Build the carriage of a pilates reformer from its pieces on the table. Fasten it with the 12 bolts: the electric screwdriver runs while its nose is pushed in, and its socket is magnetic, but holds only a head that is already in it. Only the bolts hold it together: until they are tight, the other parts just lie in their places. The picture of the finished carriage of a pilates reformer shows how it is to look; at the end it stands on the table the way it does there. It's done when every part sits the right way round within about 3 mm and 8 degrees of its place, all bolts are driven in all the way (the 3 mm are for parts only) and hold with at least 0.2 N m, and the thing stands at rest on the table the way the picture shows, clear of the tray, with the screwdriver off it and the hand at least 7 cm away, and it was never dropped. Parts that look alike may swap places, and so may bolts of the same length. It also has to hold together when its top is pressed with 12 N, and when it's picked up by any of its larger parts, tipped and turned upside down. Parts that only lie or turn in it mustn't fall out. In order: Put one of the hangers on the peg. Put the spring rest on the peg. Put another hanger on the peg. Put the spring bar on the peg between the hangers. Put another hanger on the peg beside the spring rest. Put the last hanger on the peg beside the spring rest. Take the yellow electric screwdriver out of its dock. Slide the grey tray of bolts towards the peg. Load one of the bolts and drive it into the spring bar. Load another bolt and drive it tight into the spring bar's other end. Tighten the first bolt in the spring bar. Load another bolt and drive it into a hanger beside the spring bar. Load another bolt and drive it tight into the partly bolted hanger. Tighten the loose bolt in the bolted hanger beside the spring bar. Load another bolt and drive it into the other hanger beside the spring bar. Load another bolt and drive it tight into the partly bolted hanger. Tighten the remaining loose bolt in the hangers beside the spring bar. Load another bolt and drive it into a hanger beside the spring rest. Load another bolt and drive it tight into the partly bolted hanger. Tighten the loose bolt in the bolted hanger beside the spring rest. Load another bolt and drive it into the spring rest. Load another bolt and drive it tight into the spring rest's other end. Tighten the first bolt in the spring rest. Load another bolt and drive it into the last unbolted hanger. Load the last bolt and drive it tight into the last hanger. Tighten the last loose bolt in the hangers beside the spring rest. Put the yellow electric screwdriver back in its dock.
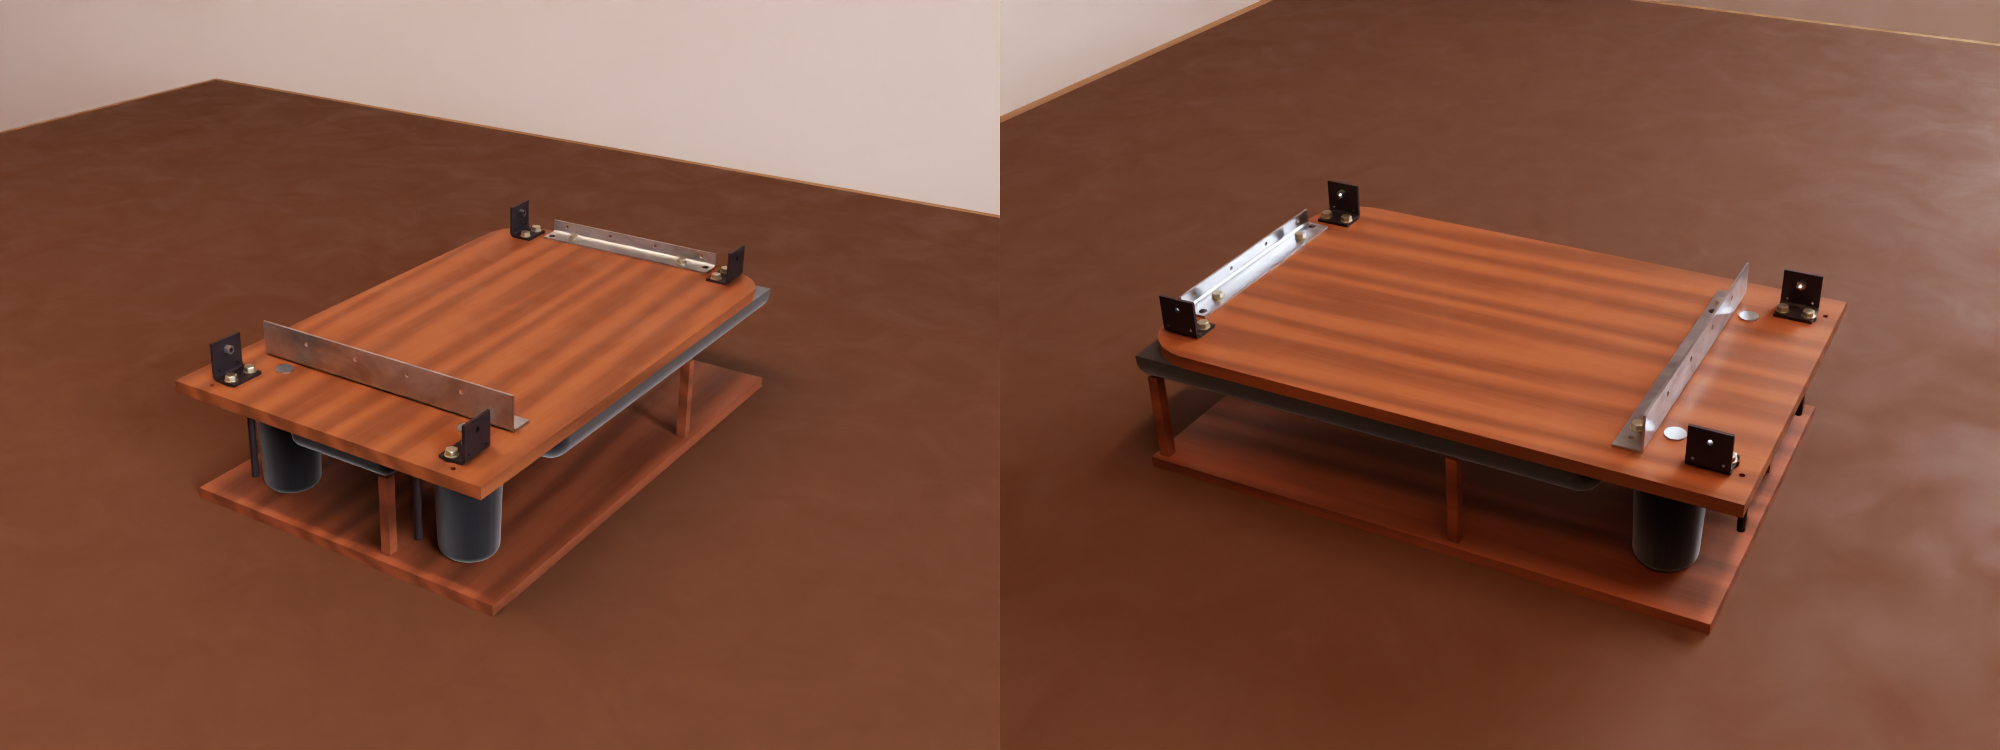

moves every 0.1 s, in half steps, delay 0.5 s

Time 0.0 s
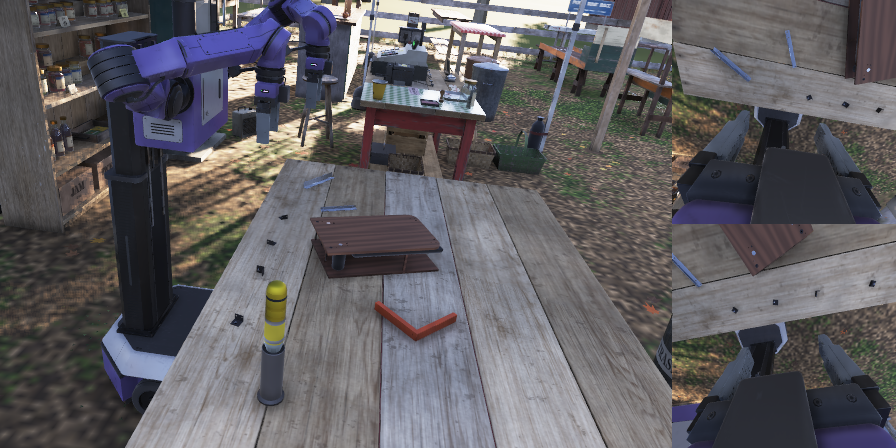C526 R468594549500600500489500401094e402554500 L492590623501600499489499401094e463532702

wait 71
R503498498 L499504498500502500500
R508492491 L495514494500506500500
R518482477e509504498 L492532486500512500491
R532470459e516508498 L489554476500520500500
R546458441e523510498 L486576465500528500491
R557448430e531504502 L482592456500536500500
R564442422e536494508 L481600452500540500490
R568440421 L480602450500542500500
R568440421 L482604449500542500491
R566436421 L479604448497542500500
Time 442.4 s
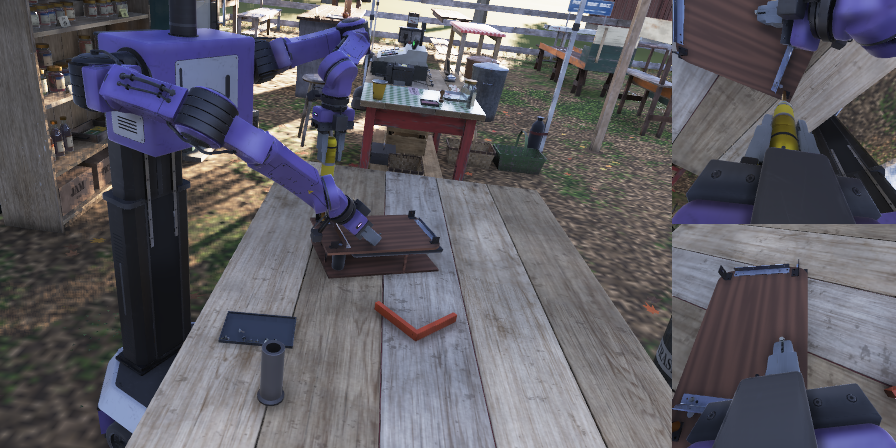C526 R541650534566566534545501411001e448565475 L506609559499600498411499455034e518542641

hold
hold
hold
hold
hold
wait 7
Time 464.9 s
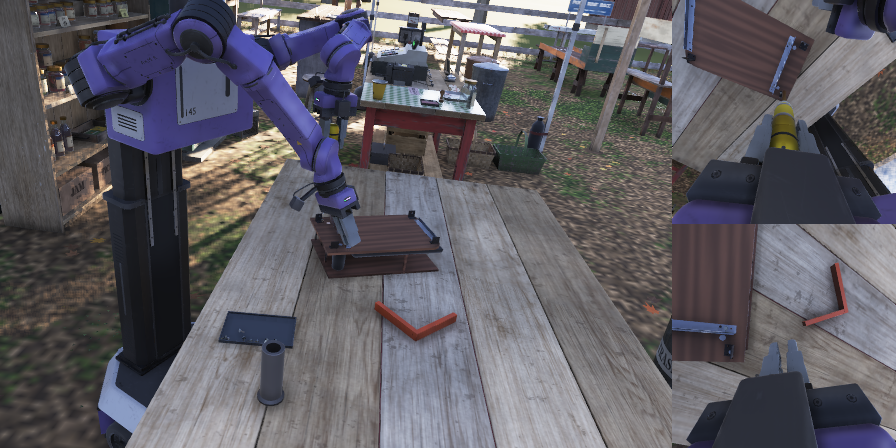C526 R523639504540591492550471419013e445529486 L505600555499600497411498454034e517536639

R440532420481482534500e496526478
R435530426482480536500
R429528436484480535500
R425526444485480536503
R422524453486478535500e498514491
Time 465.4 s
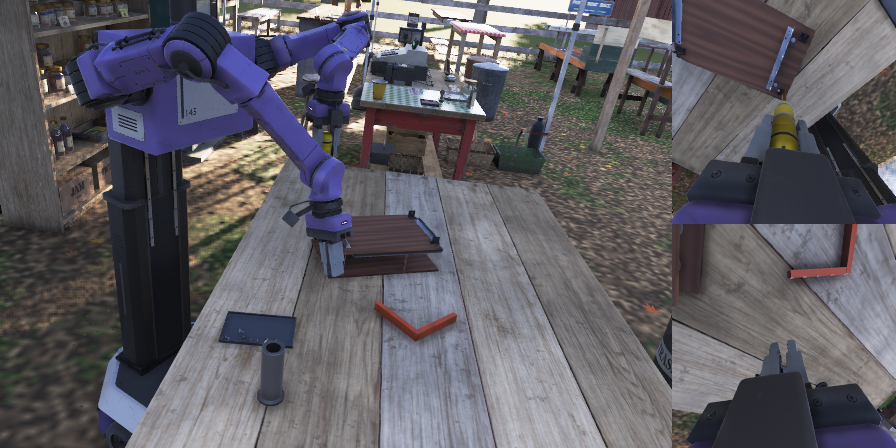C526 R512647482518596477567471432012e444536477 L502605557500600498411498454034e518537639

R419524458486478535496
R428528467488482531500
R442536476491486524500
R466538485495492516500
R484536492
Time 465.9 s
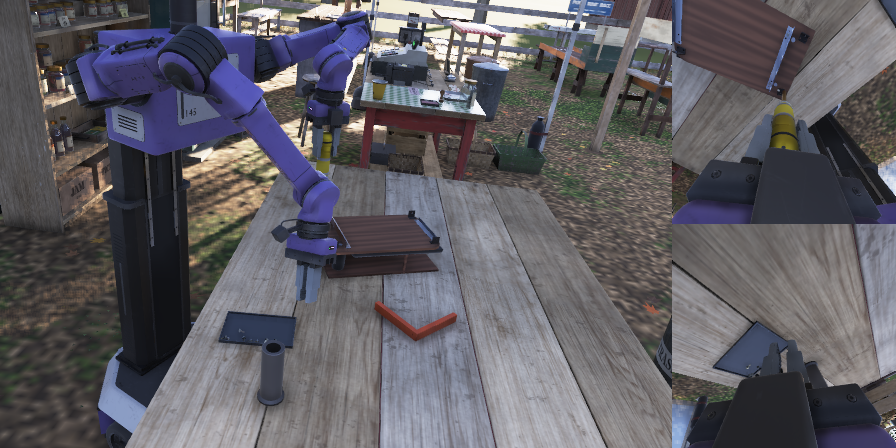C526 R498654466497594466583483447015e443540473 L502605557499600498411498454034e518537639

R496524498
Re501512494
R500502500
hold
hold
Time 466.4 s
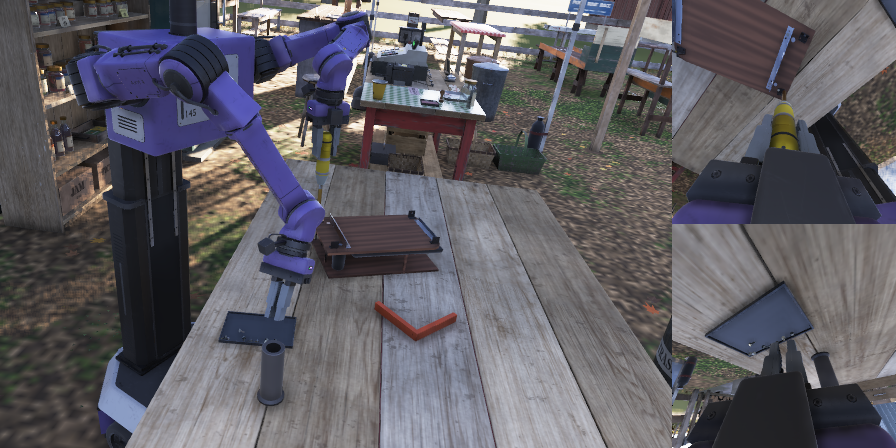C526 R483661459482589457591499459011e444545473 L502605557500600498411499454034e517538639

hold
hold
hold
hold
hold
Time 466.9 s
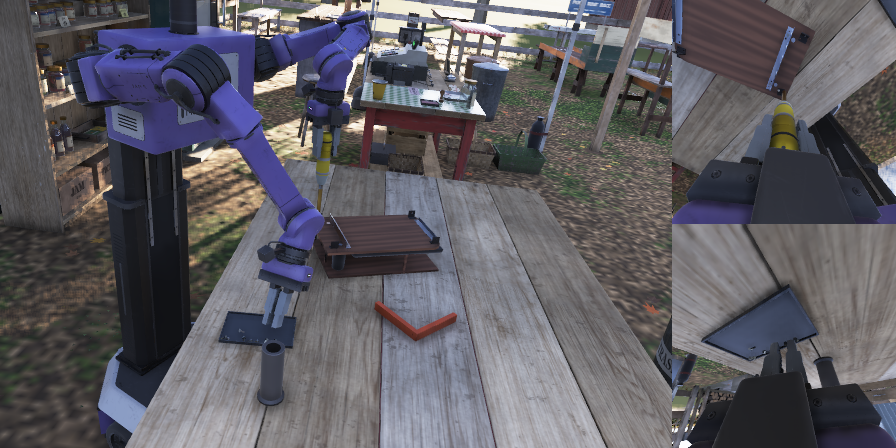C526 R483664459481588457591500459011e445547472 L502605557500600498411498454034e518537639

hold
hold
hold
hold
hold
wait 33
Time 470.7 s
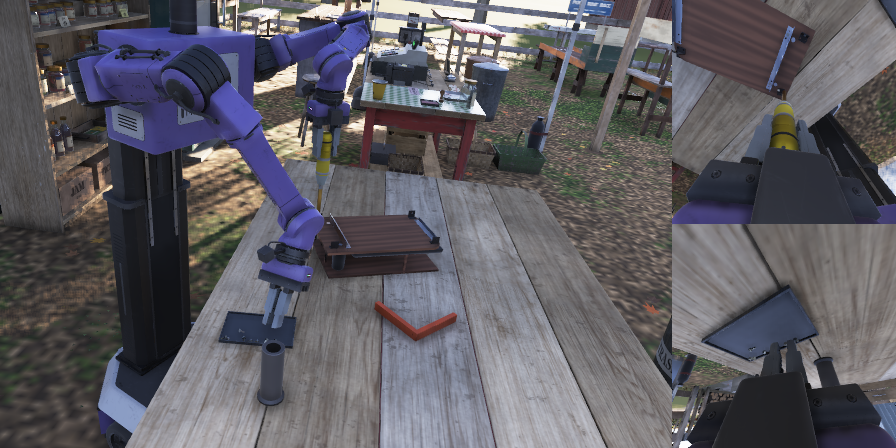C526 R483664459481588457591500459011e445547472 L502605557500600498411498454034e518537639

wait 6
R497502492500498500500 L500502503
R495504484500496500500 L501506504
R491508472500494500500 L501510504
R488508464502494499500 L501510502
R488512467500494497500
R490514477 L498502501
R496512491
R498506497
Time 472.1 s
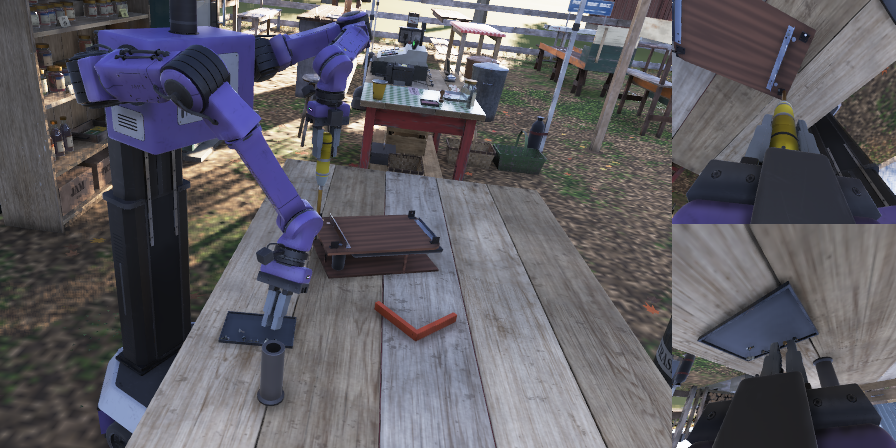C526 R483665457482588457592500461011e444548472 L502606557500600497411498454034e518537639

hold
L500498500
hold
hold
hold
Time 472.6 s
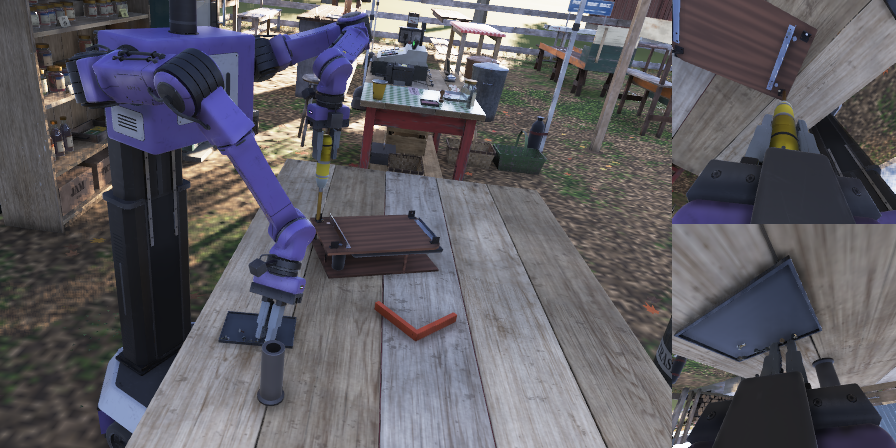C526 R481667452484589457593499463011e443549469 L502607557500600498411499454034e518538639

hold
hold
hold
hold
L498498501
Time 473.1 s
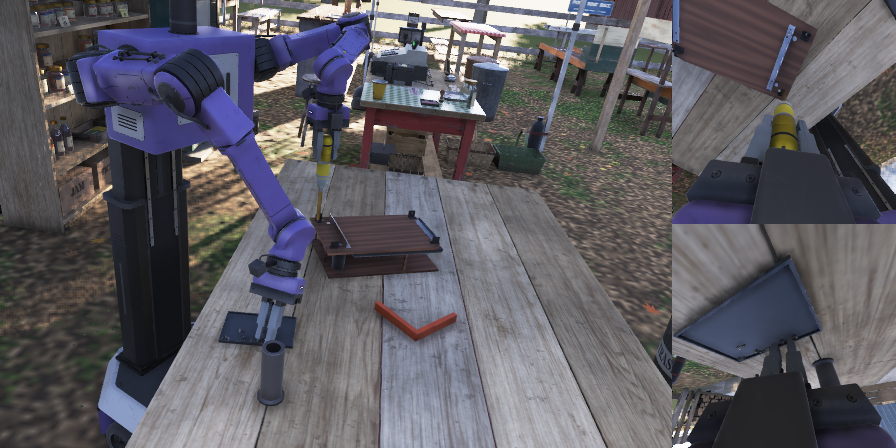C526 R481668452484589457593499463011e443549469 L503607557500600498411498454034e518538639

hold
L498500504
L500500503
L500502503
L500502500
L500502500
hold
L500498500499500498500
hold
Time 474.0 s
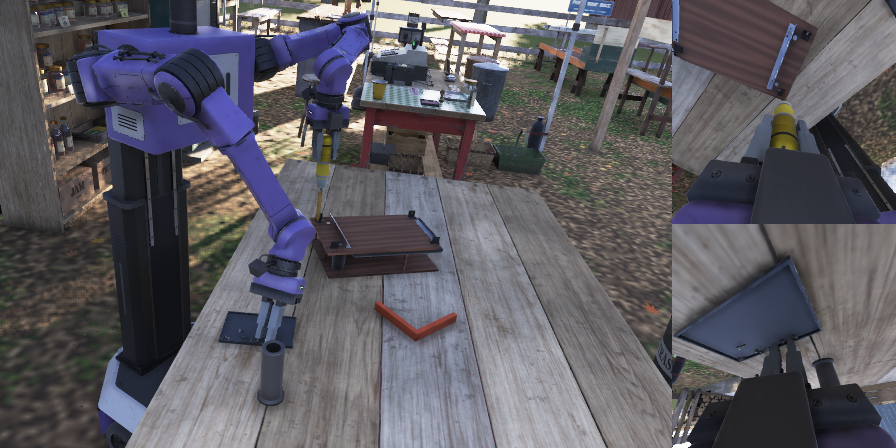C526 R481668452484589457593499463011e443549469 L502608558500600498411498454034e518538640

hold
hold
hold
hold
hold
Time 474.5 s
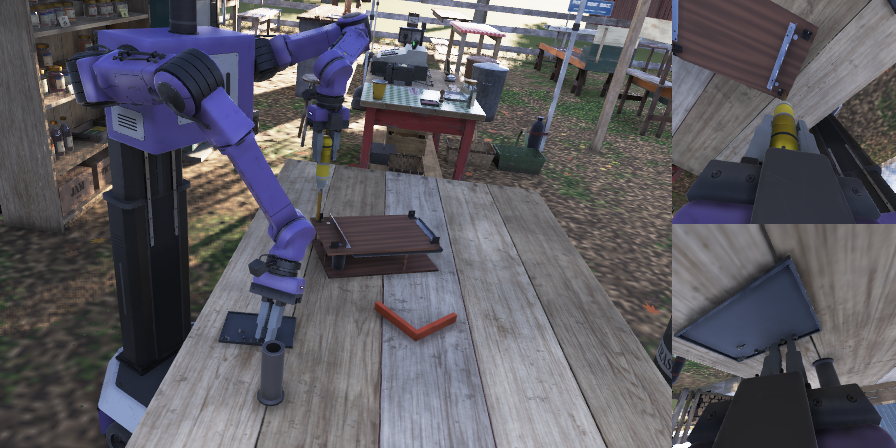C526 R481668452484589456593499463011e443549469 L502608558499600498411498454034e518539640

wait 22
R500500500
R500504500
R500506500
R500508500
R500510500
R500510500
R500508500
R500500500 L500498500500500500500
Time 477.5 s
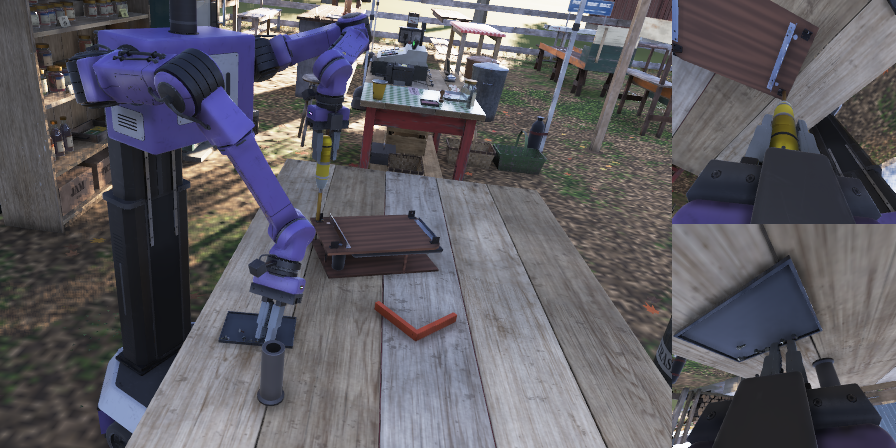C526 R481668452484589456593499463011e443549469 L502608558499600498411498454034e518539640

hold
hold
hold
hold
hold
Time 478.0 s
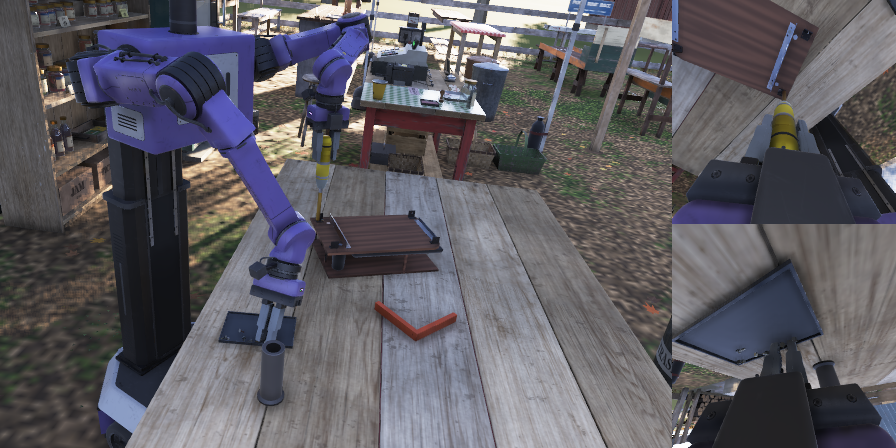C526 R481669452484588456593499464011e443550469 L502608558500600497411499454034e518539640

R499500498500500500497
hold
hold
R499500498500500500497
hold
hold
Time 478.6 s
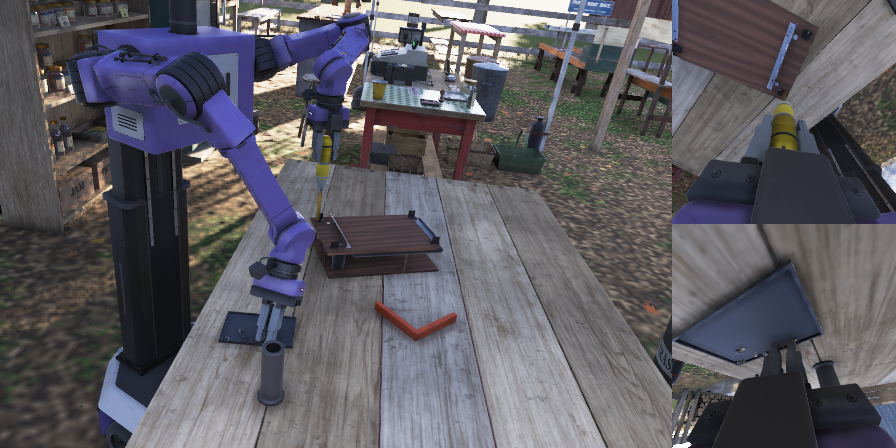C526 R481669452484589456593499464011e443550469 L502608558499600498411498454034e518539640

R500500500500500500505
hold
hold
hold
hold
hold
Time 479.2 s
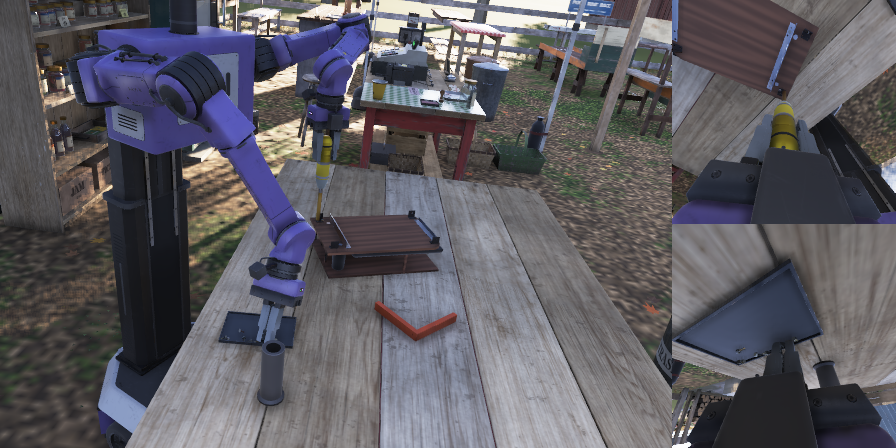C526 R481669452484589457593499464006e443550469 L502608558499600497411498454034e518539640

hold
hold
hold
hold
hold
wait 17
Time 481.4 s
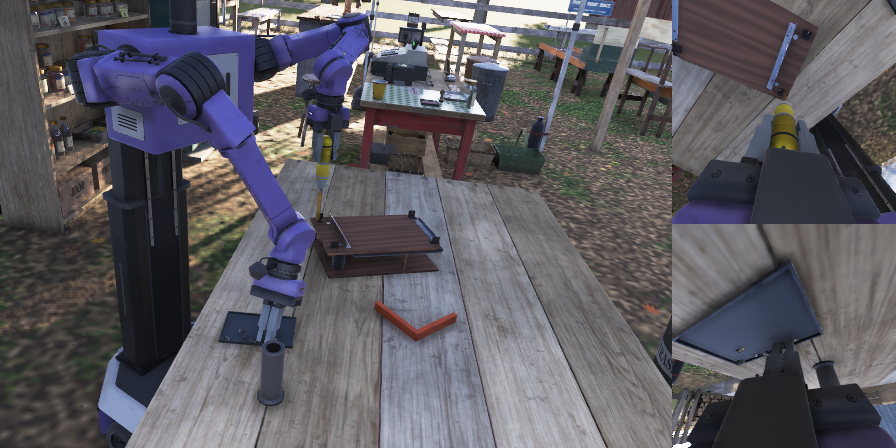C526 R481669452484589457593499464006e443550469 L502608558499600498411498454034e518539640

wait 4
R499498498
R500490500
R501486504
R502486516
R502492529
R503496538
R503500538
R502504533501500502500
R501508522
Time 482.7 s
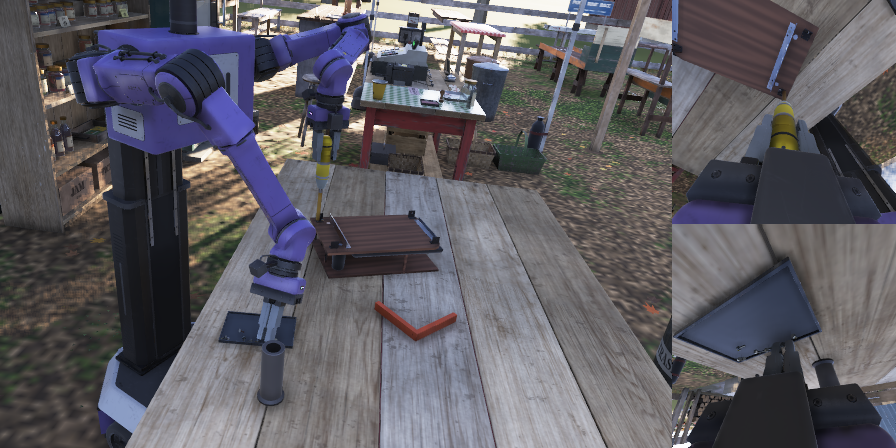C526 R481667452484589457593499464006e443549469 L502608558499600498411498454034e518539640

R501512512
R499512506
R498508501
hold
hold
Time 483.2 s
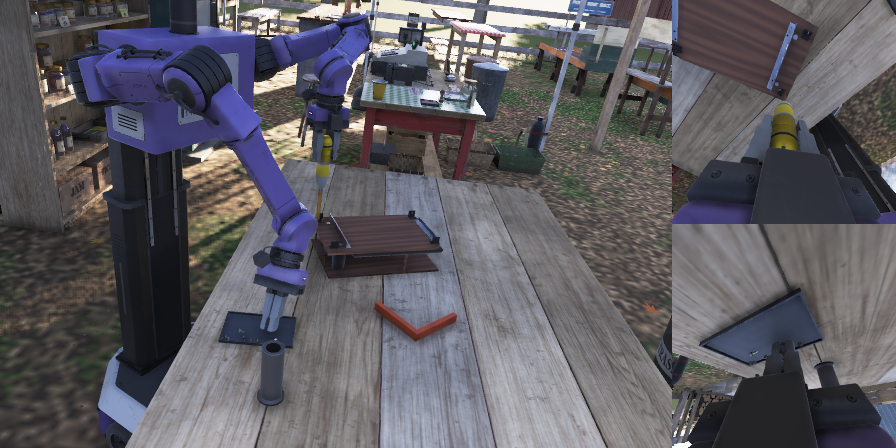C526 R481667459484589457593499463006e445548473 L503608558499600497411498454034e518539640

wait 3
R500500500500500500514
R500500500500500500505
hold
hold
R500496500
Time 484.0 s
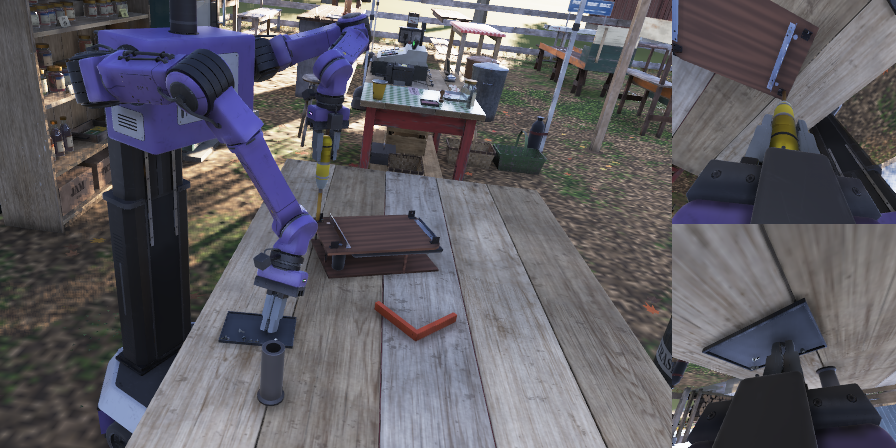C526 R481669460483589457593500464006e446549474 L502608558499600498411498454034e518539640

R500488500
R501484502506500498500
R502486506517500492500e472486466
R502494509527500490503
R503498510535500486500
R504500512538500487496
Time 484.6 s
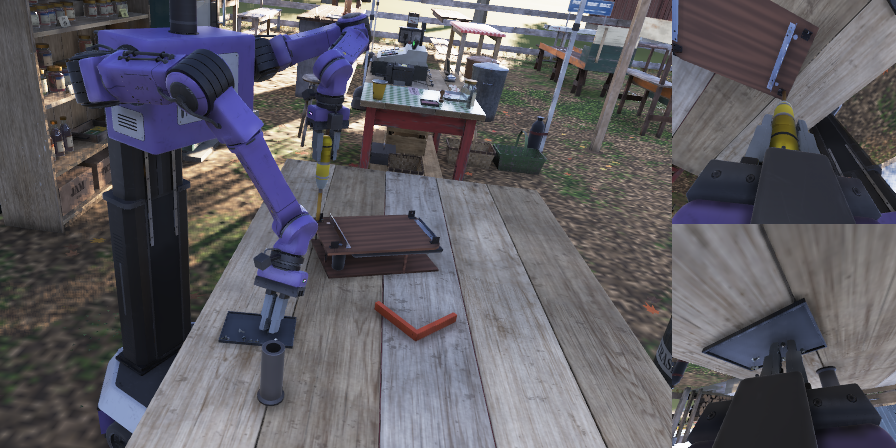C526 R481669460483589457593500464011e446549474 L502608558499600498411498454034e518539640

R505498514539500486500
R505498516539498486500
R504498515538498487500
R503498510529500488500
R502498506517500492500
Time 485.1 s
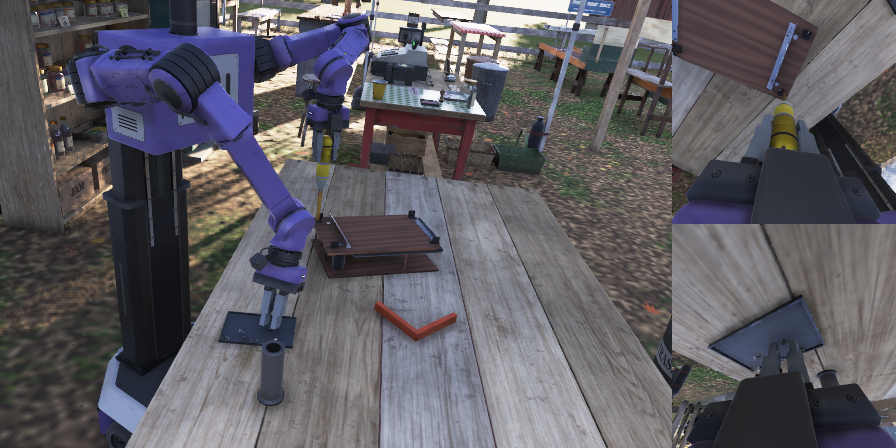C526 R482667462488594469593500464014e440547467 L503608558499600498411498454034e518539640

R501498504508500497503
R500500503502500499503
R500500500500500500496
hold
hold
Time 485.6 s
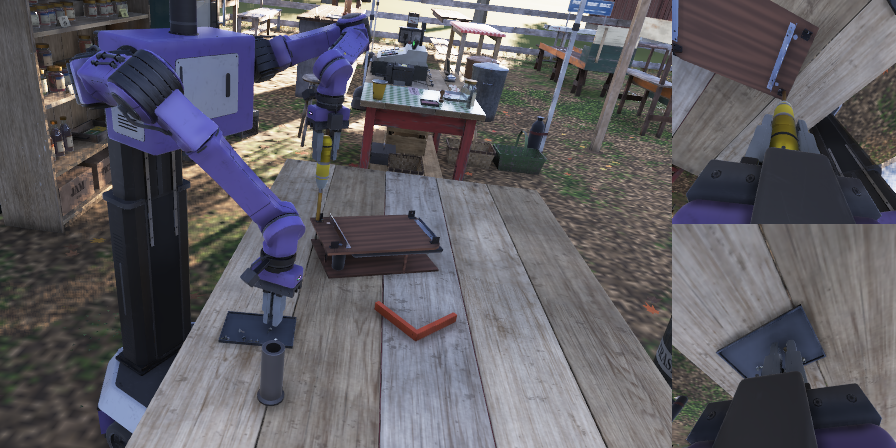C526 R483666465498600497593500464010e428549455 L502608558499600498411498454034e518539640

hold
hold
hold
hold
hold
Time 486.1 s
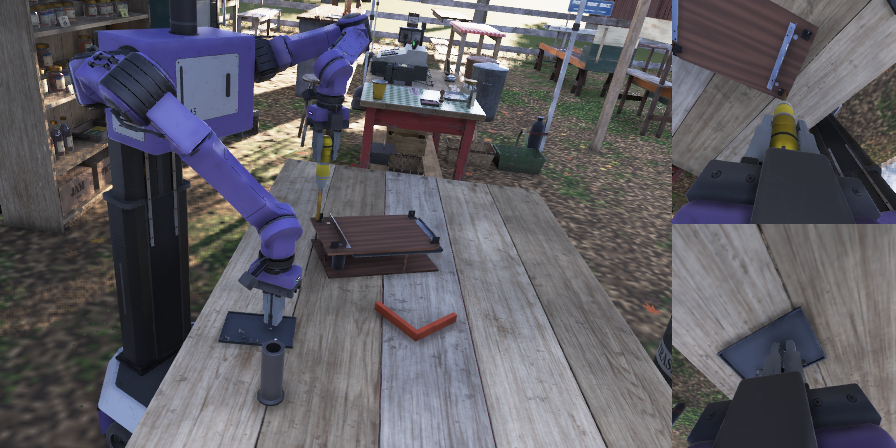C526 R483666465500600500593500464008e426550454 L503608558499600498411498454034e518539640

hold
hold
hold
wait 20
R499500498500502500500
R494502492500508500500
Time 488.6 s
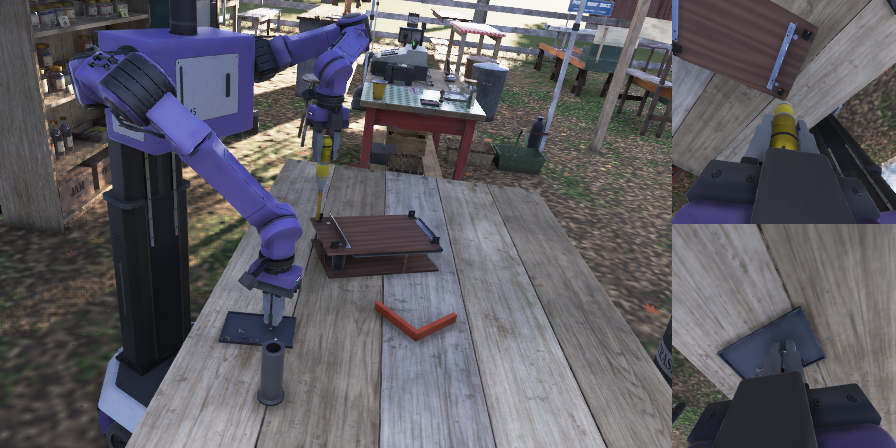C526 R483666465500600500593500464008e426550454 L502608558499600498411498454034e518539640

R490504483500516500500
R487506472502524499500
R485508466502528499500e483506488
R487512472500524500500
R490514483500516500500
R497512492
hold
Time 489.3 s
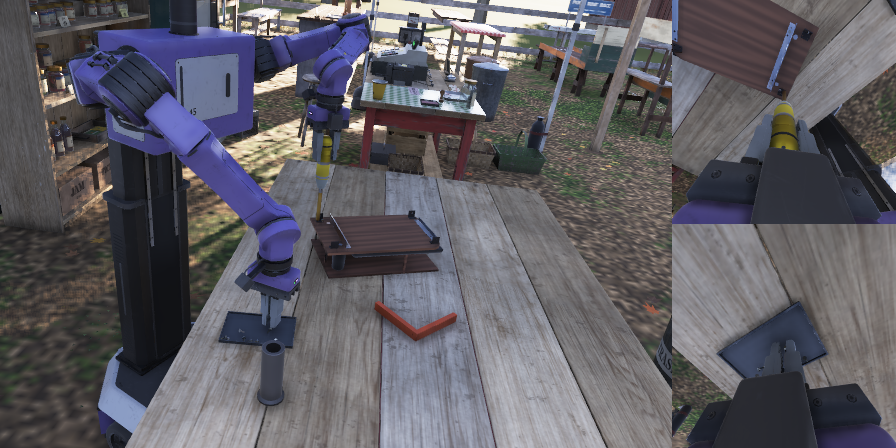C526 R482667463500600500591500459008e426550453 L503608558499600498411498454034e518539640

hold
hold
hold
hold
R498502501
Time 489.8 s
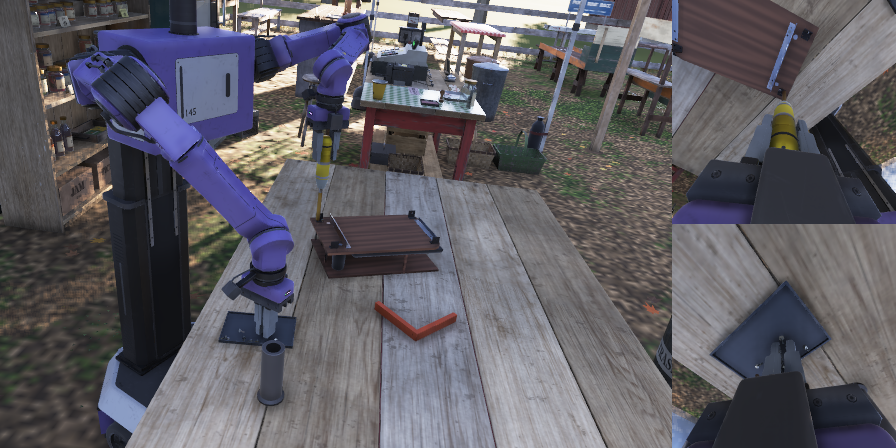C526 R480669459500600501585500447008e424551452 L502608558499600498411498454034e518539640

R498506501
R498508501
R500510500
R500508500
R500500500
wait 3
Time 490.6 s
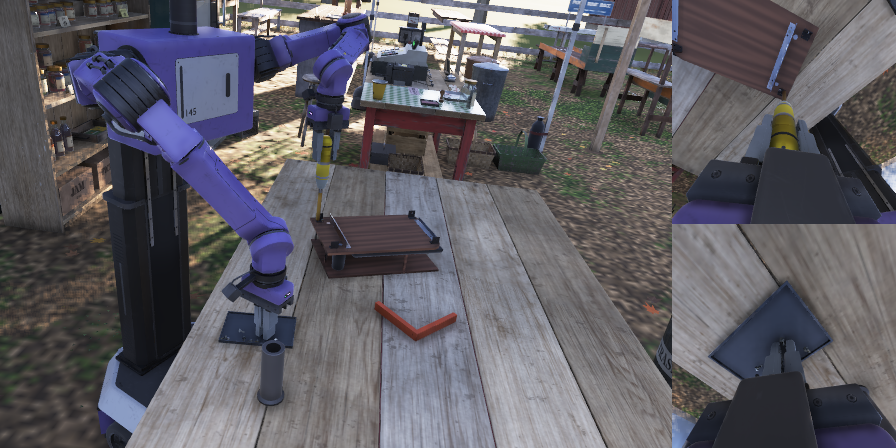C526 R480670459500600500585500447008e424552452 L502608558499600498411498454034e518539640

hold
hold
hold
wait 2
L498500501
L497500502
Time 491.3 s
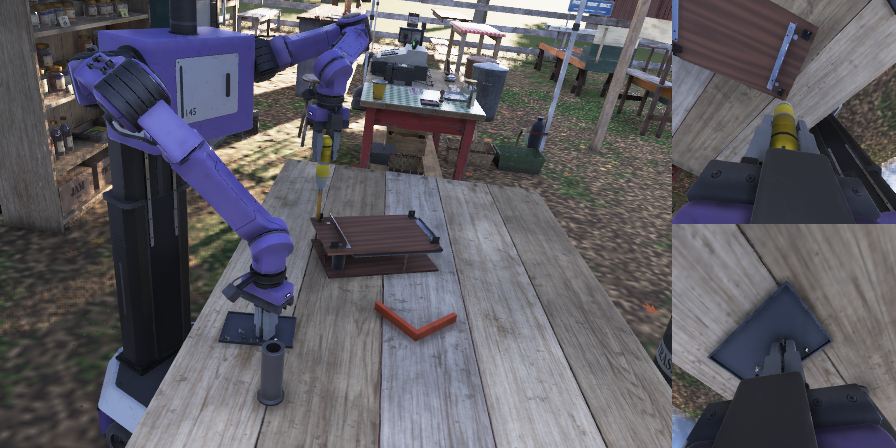C526 R480671459500600500585500447008e425552452 L502608558499600498411498454034e518539640

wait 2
L500504500
L500508500
L502510499
L502510499
hold
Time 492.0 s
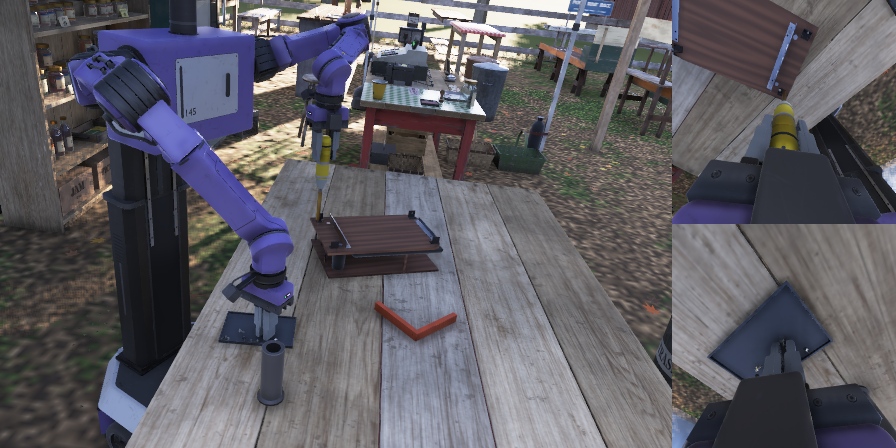C526 R480671459500600500585500447008e425552452 L502608558500600497411499454034e518539640

hold
hold
hold
hold
R500500500500500500497
hold
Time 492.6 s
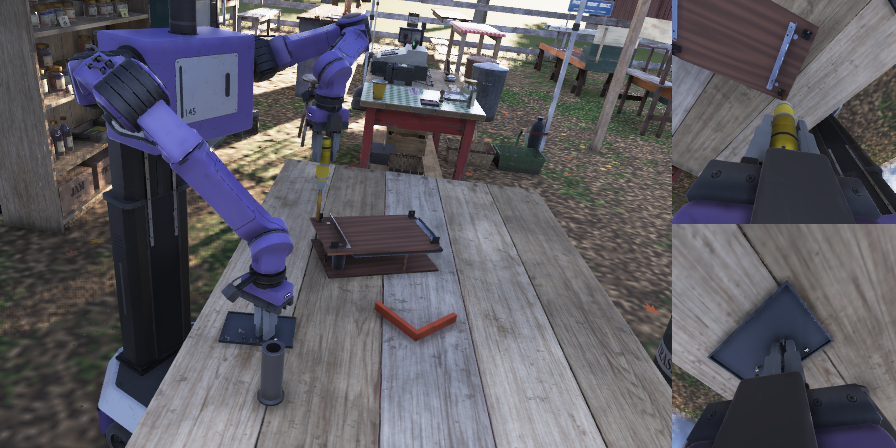C526 R480671459500600500585500447008e425552452 L502609558500600498411499454034e518539640

R500500500500500500497
hold
hold
R500500500500500500505
hold
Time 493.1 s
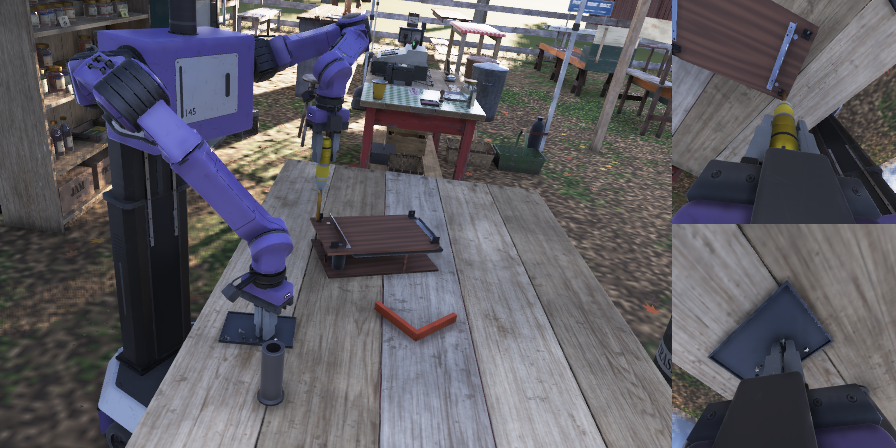C526 R480671459500600500585500447001e425552452 L502609558500600498411499454034e518539640

hold
hold
hold
hold
hold
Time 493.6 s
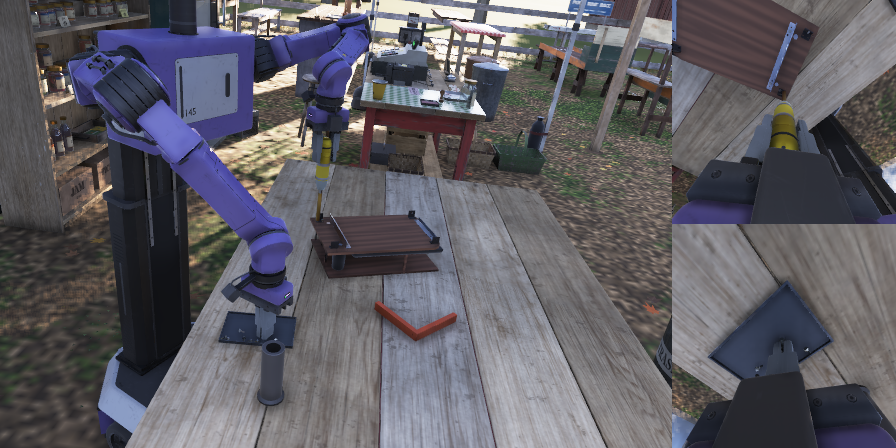C526 R480671459500600500585500447002e425552452 L502609558500600498411499454034e518539640

hold
hold
hold
hold
hold
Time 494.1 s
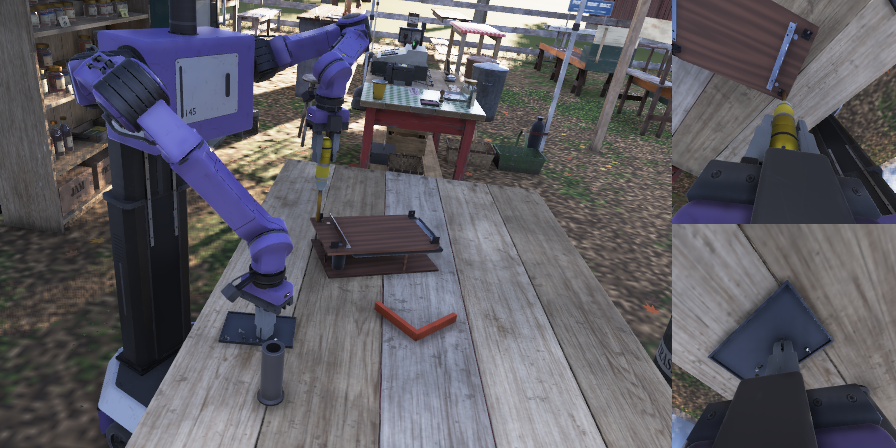C526 R480671459500600500585500447002e425552452 L502609558500600498411499454034e518539640

hold
hold
hold
hold
hold
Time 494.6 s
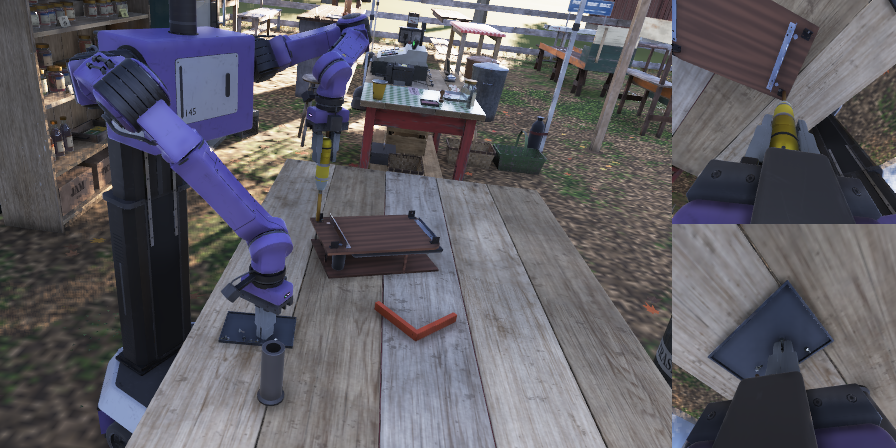C526 R480671459500600500585500447002e425552452 L502609558500600498411499454034e518539640

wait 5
R502500499500500500490
R500492500 L500506500
R500482500
R504464509 L501508502
R512448519504500499500 L501510502
R527440542509500496500
R545440566517500492500
R560446583522500489500e502492503
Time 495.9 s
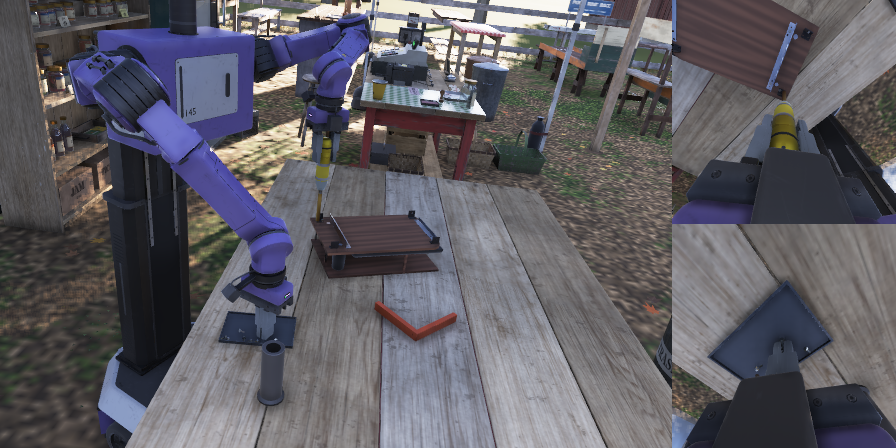C526 R480670459500600500585500447001e425552452 L502609558500600498411499454034e518539640

R569448588525500486500
R568452591524500485500
R568454591524500485500
R566458595524498485500e516514508
R568460597525498486500
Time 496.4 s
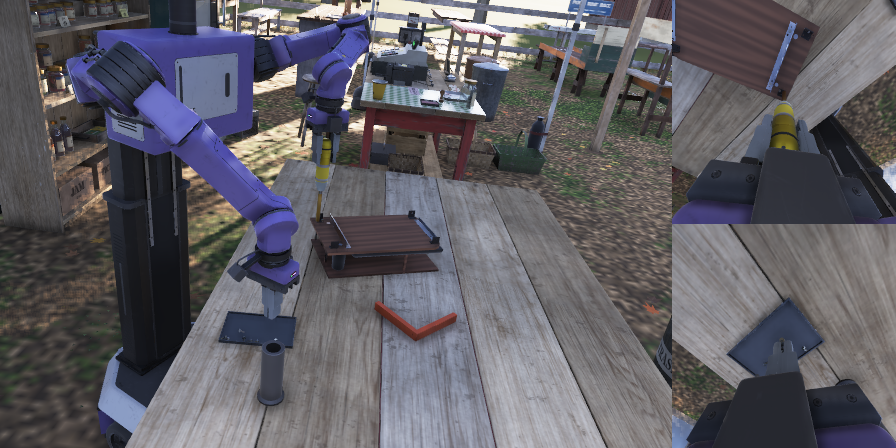C526 R484660465503600505585500447001e423545453 L502610558500600497411498454034e518539640

R566466598526500485500
R569470598525500484500
R570476600525500484500
R571478602525500484500
R571484602526500485500
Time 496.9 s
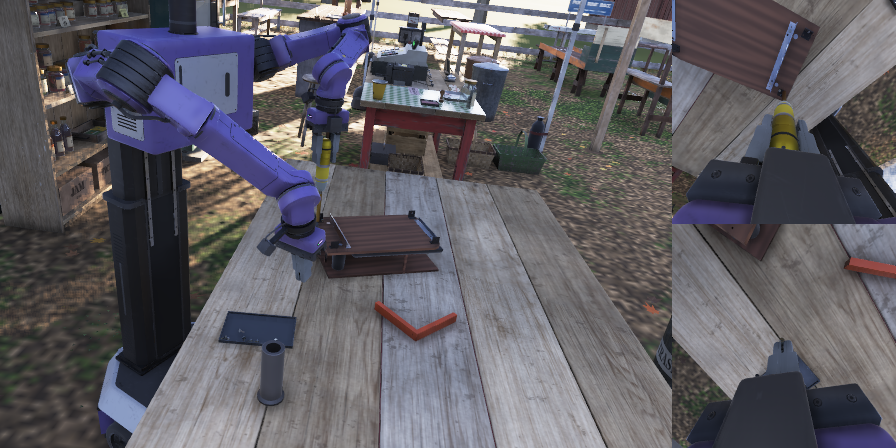C526 R499649486514597522585500447001e426546454 L502610558500600498411498454034e518539640

R570490600526500485500e536556525
R570496600527500482500 Le502504499
R570500600527500482500
R570506600525500484500
R570504600525502484500
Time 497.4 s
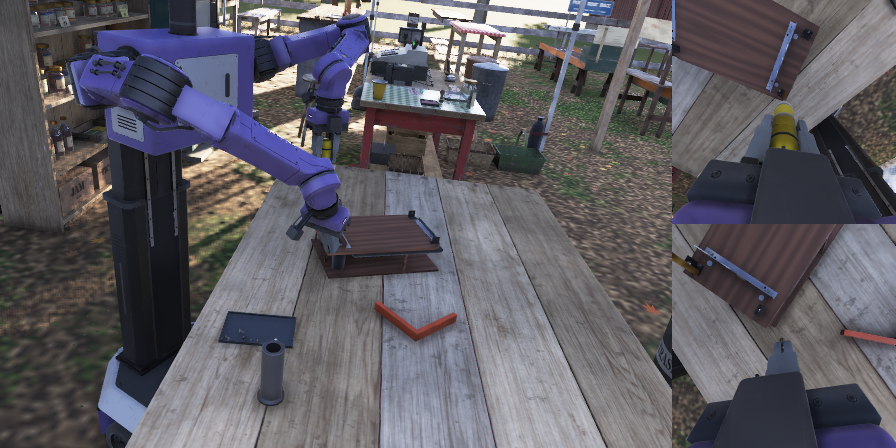C526 R514642508524589540585501448001e433551459 L502610558499600497411498454034e518540640

R558516584520502487500
R540532557514502489500
R522542529
R510546510
R504540502502500499500
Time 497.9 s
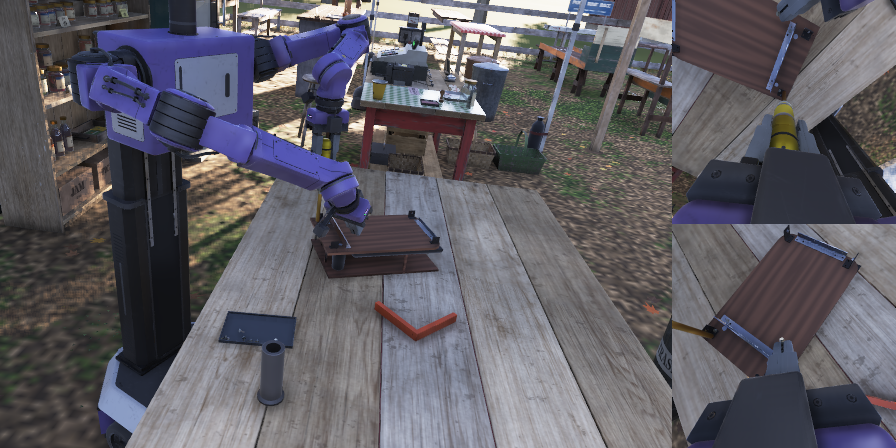C526 R529641530533576557586501449001e441565466 L502610558500600498411499454034e518540640

R502528499
R500516500
R500508500
hold
hold
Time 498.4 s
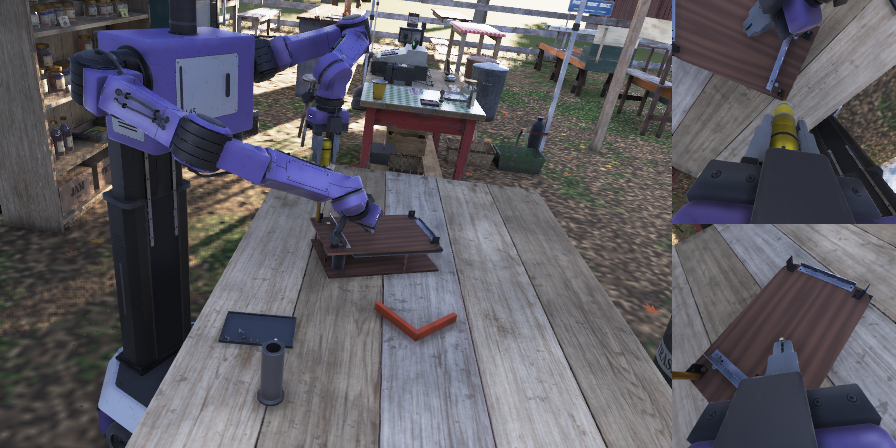C526 R538647542538567564586501448001e446577475 L502610558499600497411498454034e518540640

hold
hold
hold
hold
hold
hold
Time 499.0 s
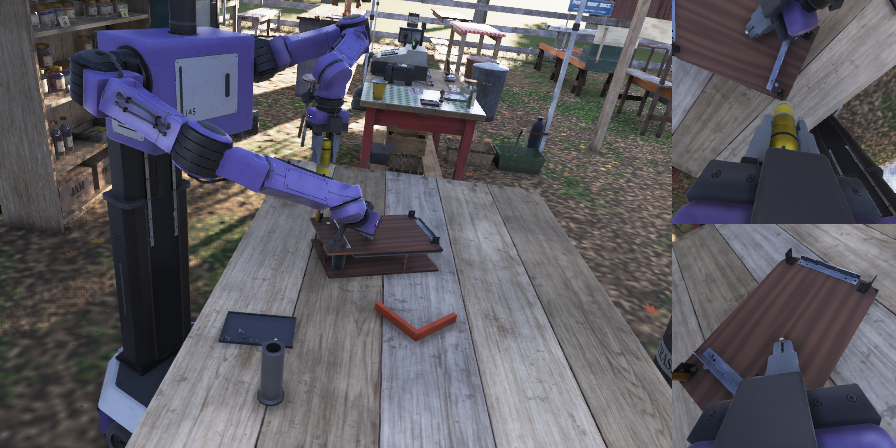C526 R538650542538566564585501448001e446580476 L502610558500600497411498454034e518540640

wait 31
L500502500
L498496501
L498488501
L498482501
L503478500
L512480499
L517490500502500499500
L518500504
L512508506
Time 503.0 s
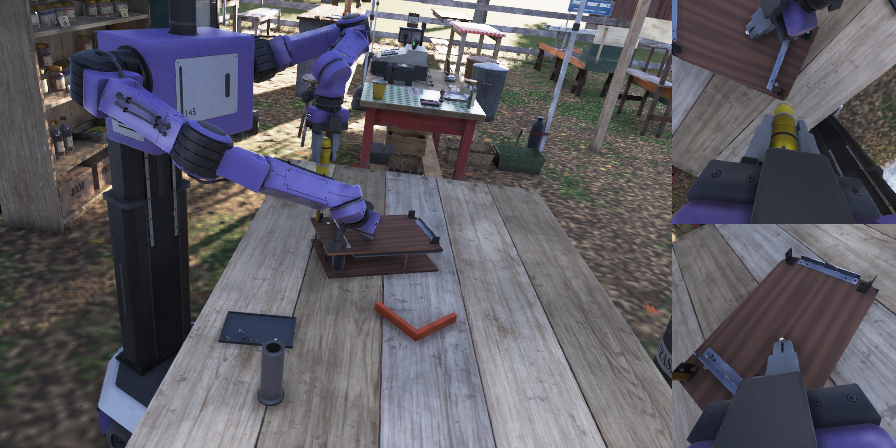C526 R538650542538566564585501448001e446580476 L502609558500600497411499454034e518539640

L506512505
L502510503
L500506500
hold
hold
